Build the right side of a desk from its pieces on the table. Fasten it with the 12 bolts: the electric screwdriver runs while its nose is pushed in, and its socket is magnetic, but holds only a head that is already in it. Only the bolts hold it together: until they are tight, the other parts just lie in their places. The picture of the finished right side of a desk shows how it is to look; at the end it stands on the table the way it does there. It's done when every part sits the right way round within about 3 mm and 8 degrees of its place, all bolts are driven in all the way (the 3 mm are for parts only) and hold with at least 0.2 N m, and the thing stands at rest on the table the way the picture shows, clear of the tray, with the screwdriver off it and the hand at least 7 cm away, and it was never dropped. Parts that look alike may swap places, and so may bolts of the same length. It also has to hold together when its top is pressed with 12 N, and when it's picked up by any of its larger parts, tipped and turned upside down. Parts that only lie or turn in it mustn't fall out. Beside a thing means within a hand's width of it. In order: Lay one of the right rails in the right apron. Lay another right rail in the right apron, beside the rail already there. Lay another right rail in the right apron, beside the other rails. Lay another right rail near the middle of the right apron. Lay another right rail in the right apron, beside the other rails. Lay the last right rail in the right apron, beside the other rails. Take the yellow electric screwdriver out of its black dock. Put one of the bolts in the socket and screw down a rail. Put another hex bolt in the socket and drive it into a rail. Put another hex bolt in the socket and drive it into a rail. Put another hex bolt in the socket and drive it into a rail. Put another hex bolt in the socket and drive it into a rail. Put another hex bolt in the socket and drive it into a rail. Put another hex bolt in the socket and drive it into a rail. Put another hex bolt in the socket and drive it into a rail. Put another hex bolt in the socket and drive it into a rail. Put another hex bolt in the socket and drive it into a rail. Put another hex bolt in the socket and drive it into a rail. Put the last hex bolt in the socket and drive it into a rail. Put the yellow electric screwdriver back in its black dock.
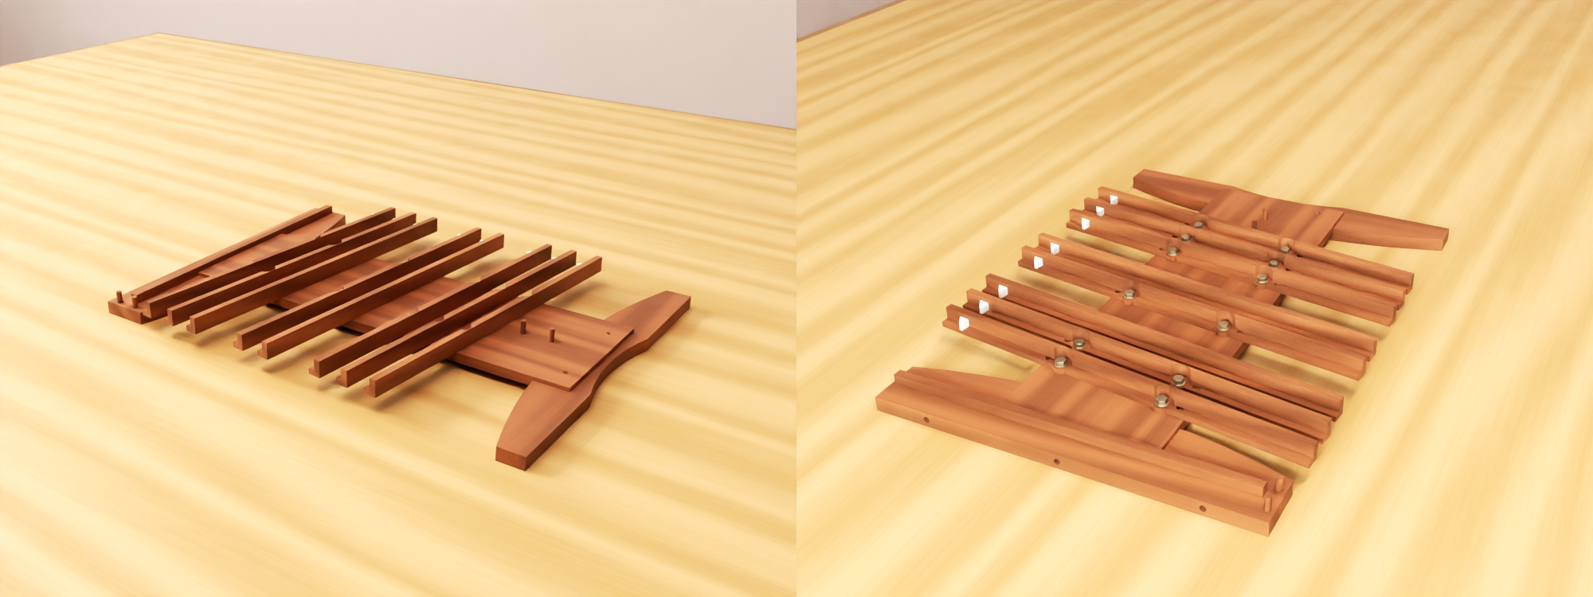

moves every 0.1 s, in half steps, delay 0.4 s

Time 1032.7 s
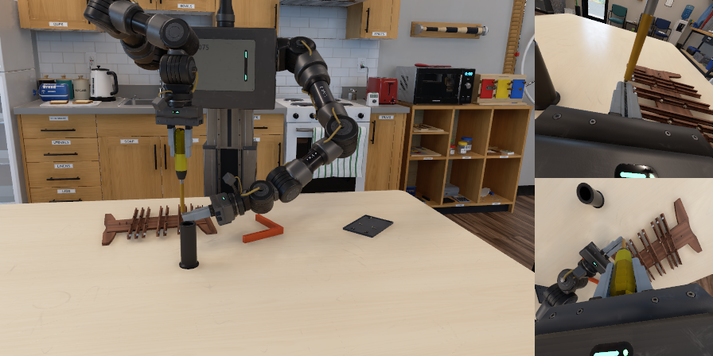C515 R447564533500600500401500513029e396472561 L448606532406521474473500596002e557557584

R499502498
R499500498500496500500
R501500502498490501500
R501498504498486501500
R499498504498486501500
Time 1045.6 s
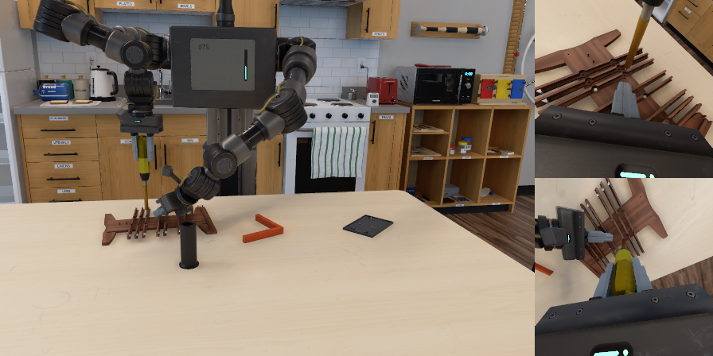C515 R413575567501600500400500508029e358478568 L421614562429557541550500587000e515536566

hold
hold
hold
hold
hold
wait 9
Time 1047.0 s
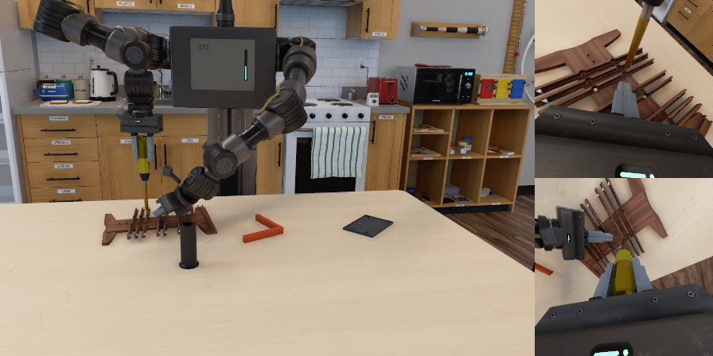C515 R413575567501600500400500508029e358478568 L421614562429557541550500587000e515536566

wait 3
R502500501
R504504501
R504506501
R504508501
R502508501
R501508502
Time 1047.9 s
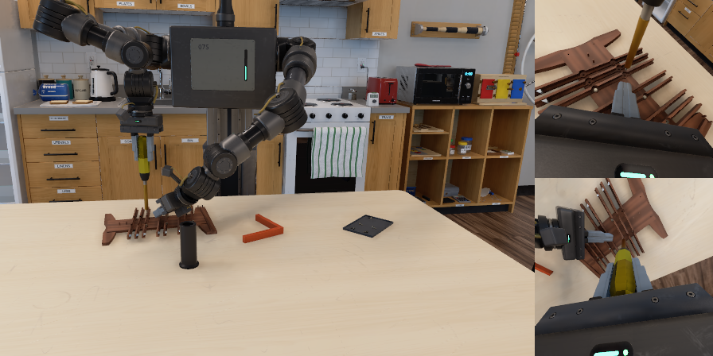C515 R413575567501600500400500508029e359479568 L421614562429557541550500587000e515536566

R500506500
R500504500
R502502499
R502502499
R502502499
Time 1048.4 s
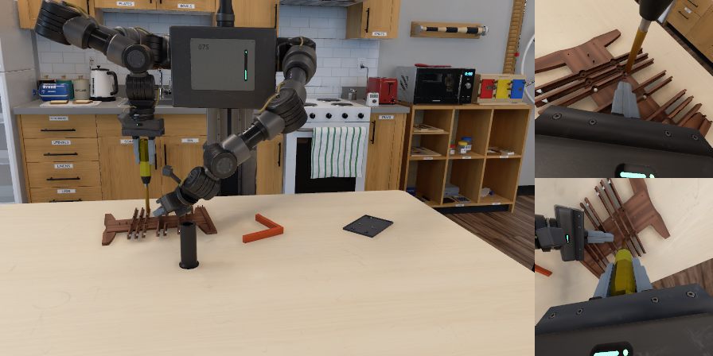C515 R414578567500600500400500508029e359481567 L421614562429557541550500587000e515536566

hold
hold
R501500502
hold
R499500502
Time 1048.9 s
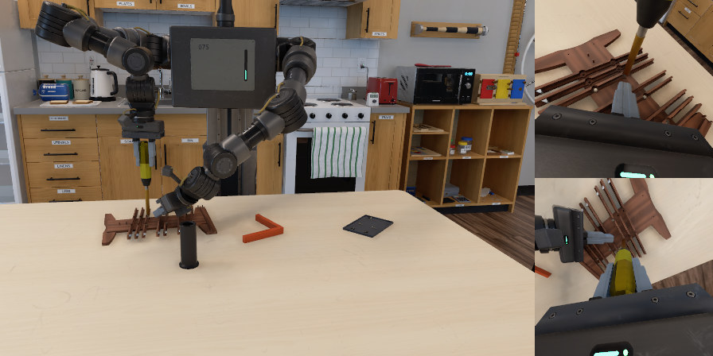C515 R414579567500600500400500508029e360482567 L421614562429557541550500587000e515536566

R498502501
R500502500
hold
R500504500
hold
R501506502
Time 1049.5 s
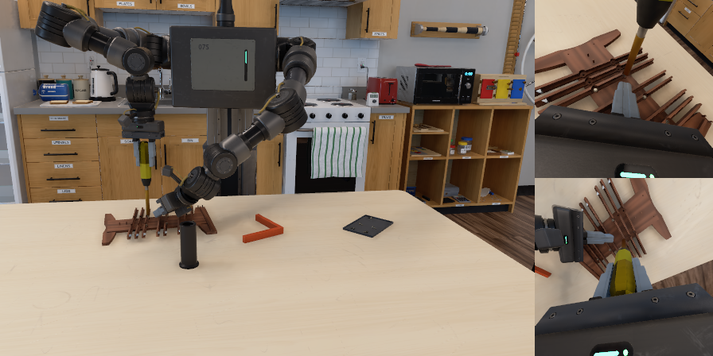C515 R414579567501600500400501508029e359482567 L421614562429557541550500587000e515536566

R500498500
hold
hold
hold
hold
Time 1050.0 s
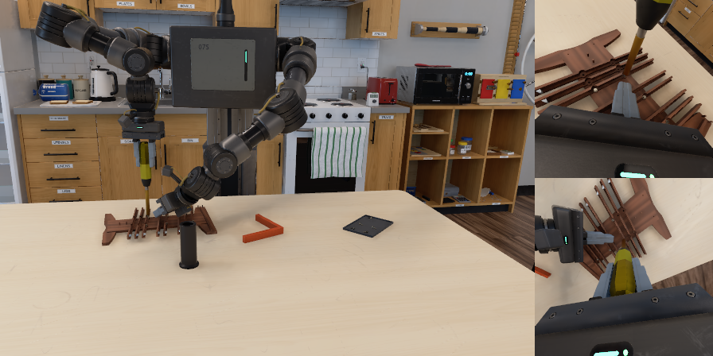C515 R414579567500600500400500508029e360482567 L421614562429557541550500587000e515536566

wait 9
R501498502
hold
R501500502
hold
R499500502
R501500502
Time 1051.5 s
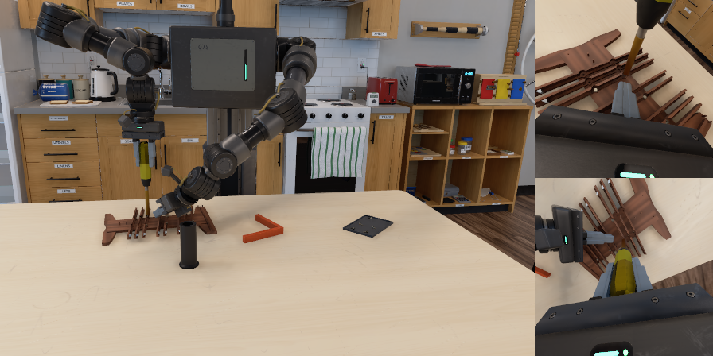C515 R414579567500600500400500508029e360482567 L421614562429557541550500587000e515536566

R500502500
R502504499
R502504499
R502504501
R502504501
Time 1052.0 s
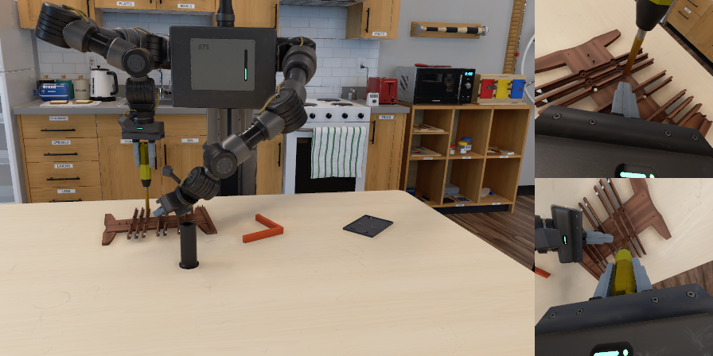C515 R414580567500600500400500508029e359482567 L421614562429557541550500587000e515536566

R502506501
R502506499
R500498500500500500500
hold
hold
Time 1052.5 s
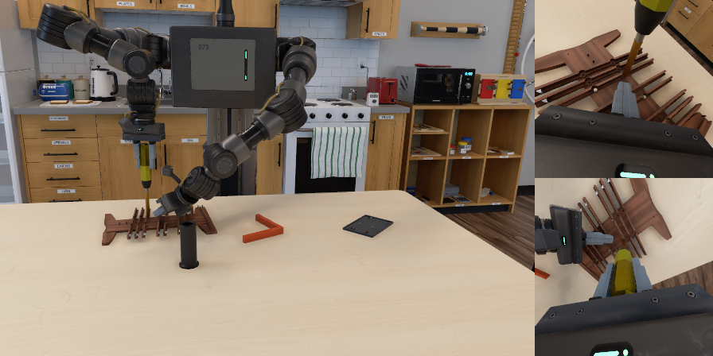C515 R414581567500600500400500508029e360483566 L421614562429558541550500587000e515536566

hold
hold
hold
hold
hold
hold
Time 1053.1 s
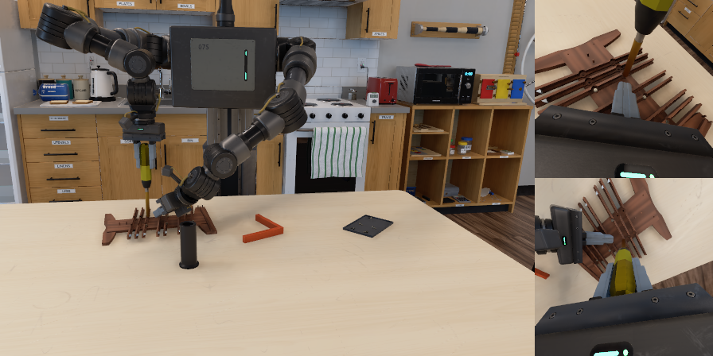C515 R414580567500600500400500508029e360483566 L421614562429557541550500587000e515536566

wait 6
R500500500501500498500
R500504500 L501502502
R502508501 L501504502
R502510501 L501506502
R502510499 L500506500
L499506498
hold
L501504498
L501506498
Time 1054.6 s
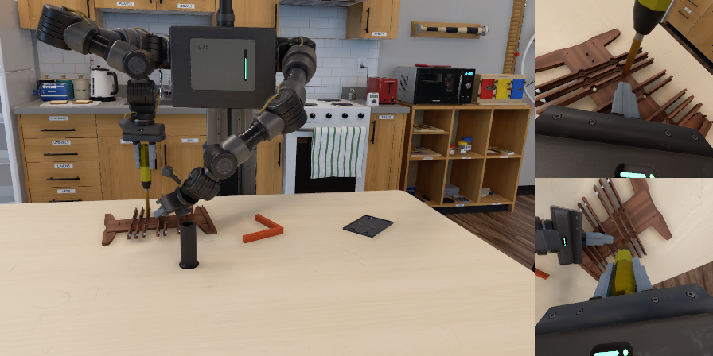C515 R414581567500600500400500508029e360484566 L421615562429557541550500587000e515537567

R502508499
hold
hold
hold
hold
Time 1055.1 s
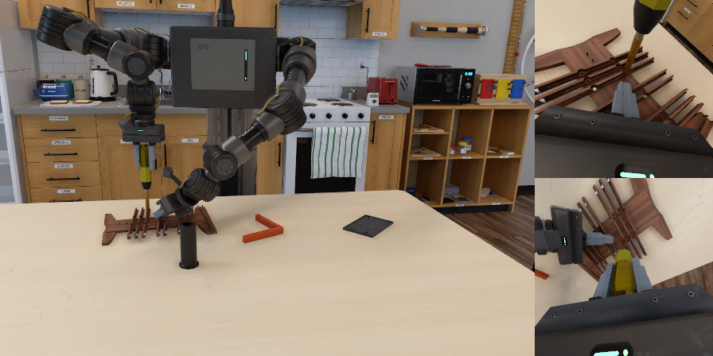C515 R414581567500600500400500508029e360484566 L421615562429557541550500587000e515537567

hold
R500508500
hold
hold
hold
